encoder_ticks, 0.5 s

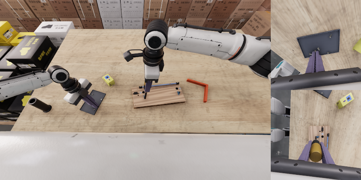R joints 80 23 -86 101 81 -91 -12, 424 -53 162, 0 0 -100, 100 0 0, 34. L joints 55 59 -83 101 86 -65 -73, 379 238 18, -11 -29 -95, 93 -36 0, 2. Torso joints 401. Base. Camera 137 1 594, 52 1 -85, 1 -100 0
2960,2306,1064,3193,2966,1012,1908,34,2676,2723,1105,3202,3024,1307,1213,2,401,0,0,2048

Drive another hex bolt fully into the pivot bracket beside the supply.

2954,2305,1061,3190,2961,1017,1905,24,2676,2722,1105,3200,3024,1307,1212,3,400,0,0,2048
